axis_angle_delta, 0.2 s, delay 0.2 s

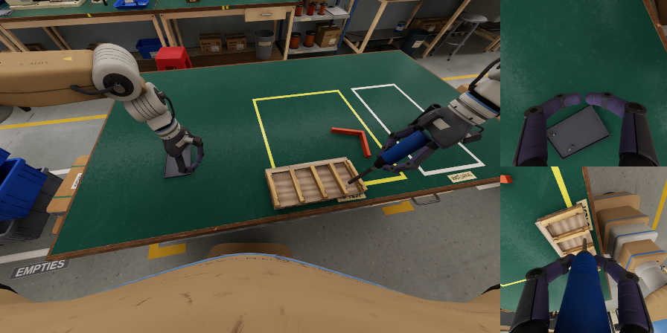R 343 -350 181, -5 35 -94, -98 16 11, 24, tips 0 -20 146, 0 21 146. L 402 170 72, -5 -24 -97, -95 33 -3, 4, tips 0 11 130, 0 -10 131. Base. Head 0 57. Camera 98 -2 532, 54 0 -84, 0 -100 0

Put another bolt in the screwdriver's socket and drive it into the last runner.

right position: -0.2 6.3 1.1; rotation: -0.99 -0.12 0.02 1.6; gripper: 0.9; thumb: 0.0 2.7 -1.4; index: 0.0 -3.9 -2.2
left position: 4.1 8.3 -1.5; rotation: 0.61 -0.31 -0.73 23.3; gripper: 0.8; thumb: 0.0 0.2 0.0; index: 0.0 -0.2 0.0
base: 0.0 0.0 0.0
